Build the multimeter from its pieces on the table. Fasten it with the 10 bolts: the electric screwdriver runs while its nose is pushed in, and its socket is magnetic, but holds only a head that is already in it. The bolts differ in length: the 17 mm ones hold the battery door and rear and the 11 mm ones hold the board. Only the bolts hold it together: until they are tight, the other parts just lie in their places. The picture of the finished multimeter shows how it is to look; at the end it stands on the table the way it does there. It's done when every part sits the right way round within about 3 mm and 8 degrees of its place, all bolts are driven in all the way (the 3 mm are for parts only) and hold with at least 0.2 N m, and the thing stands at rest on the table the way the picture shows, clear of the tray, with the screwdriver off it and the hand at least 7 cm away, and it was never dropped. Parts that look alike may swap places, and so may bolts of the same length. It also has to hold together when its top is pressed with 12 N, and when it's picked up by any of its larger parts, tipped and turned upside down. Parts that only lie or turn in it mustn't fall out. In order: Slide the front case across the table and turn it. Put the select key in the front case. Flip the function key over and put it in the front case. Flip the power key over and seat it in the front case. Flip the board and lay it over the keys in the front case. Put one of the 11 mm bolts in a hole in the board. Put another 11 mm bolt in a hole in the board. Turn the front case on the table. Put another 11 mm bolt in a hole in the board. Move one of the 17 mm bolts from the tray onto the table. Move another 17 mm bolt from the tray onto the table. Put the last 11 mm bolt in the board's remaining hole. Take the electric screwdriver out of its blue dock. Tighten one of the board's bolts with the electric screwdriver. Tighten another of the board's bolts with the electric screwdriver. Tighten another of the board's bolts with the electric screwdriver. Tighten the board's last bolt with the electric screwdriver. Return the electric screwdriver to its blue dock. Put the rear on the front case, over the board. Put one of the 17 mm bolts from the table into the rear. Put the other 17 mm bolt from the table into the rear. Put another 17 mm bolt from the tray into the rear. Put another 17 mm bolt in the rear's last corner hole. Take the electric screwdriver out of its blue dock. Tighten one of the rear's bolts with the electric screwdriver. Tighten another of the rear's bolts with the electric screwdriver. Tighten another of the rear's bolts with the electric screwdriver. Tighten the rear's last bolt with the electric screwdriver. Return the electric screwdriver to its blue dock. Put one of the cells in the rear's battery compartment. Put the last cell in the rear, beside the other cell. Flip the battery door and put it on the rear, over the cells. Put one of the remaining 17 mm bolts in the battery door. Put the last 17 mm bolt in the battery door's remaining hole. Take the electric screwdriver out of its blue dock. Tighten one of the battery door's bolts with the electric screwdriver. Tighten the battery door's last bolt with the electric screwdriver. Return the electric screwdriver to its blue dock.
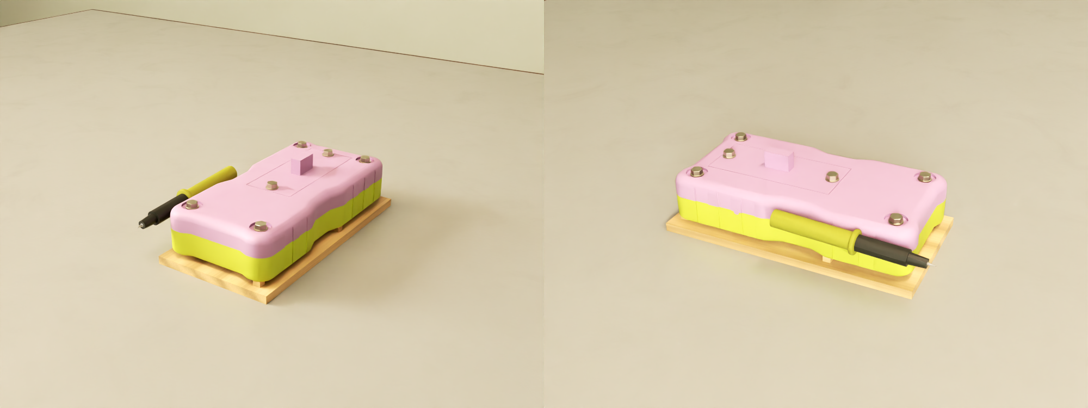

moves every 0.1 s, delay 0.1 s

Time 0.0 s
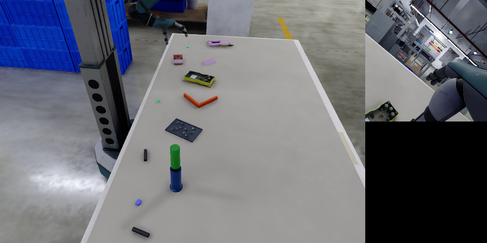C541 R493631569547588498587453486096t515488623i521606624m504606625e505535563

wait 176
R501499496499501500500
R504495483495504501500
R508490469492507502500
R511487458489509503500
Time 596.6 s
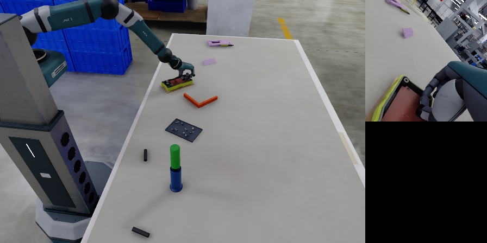C541 R509690562513599506590486541000t518537606i519551607m507544572e424577519

R499492500
R492487500
R481486500500499500500
R476486500500498500500
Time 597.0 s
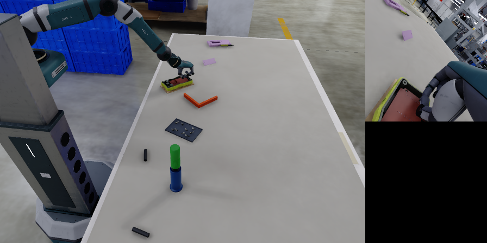C541 R507687562513599506590486541000t518538606i519551607m507544572e423574519

R475489501500498500500
R483494501
R493498501
hold
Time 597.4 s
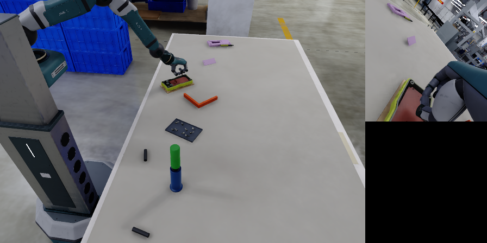C541 R499683562513599507589485543000t518538606i519551607m507544572e420564519

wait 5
Rt500501500i500499500
Rt500502499i500498499m500500499
Rm500500498
Rt500502499m500500497
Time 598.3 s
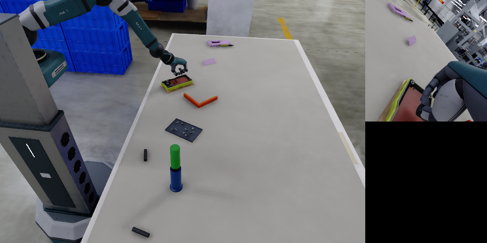C541 R499683562513599507589486543000t518538606i519550607m507544571e420564519

Rm500500497
hold
hold
hold
hold
Rm500500499
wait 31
Rt500501500i500501500m500500502
Rt500499501i499505501m500500505
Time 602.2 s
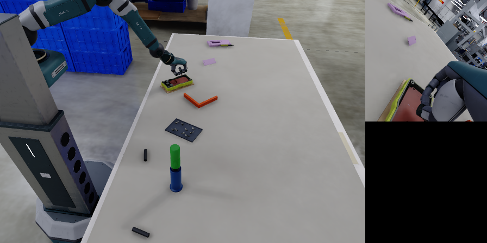C541 R499683562513599507589486543000t518539606i520550607m507544567e420564519

Rt500497501i499508501m500500506
Ri499507501m500500505
Rt500497500
hold
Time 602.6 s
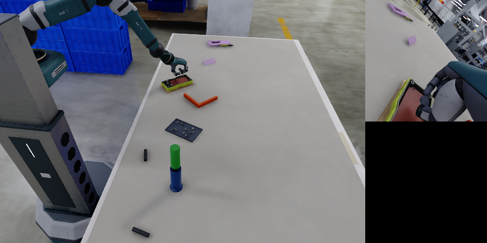C541 R499683562513599507589486543000t518537606i519556608m507543572e420564519

hold
hold
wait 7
R500497499
R501485498
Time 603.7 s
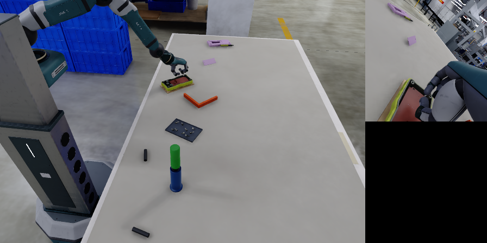C541 R499683562513599507589486543001t518535606i518558608m507543574e420564519

R505474494499501501500
R516478481498504504500
R527491467497507508500
R531505462496508509500
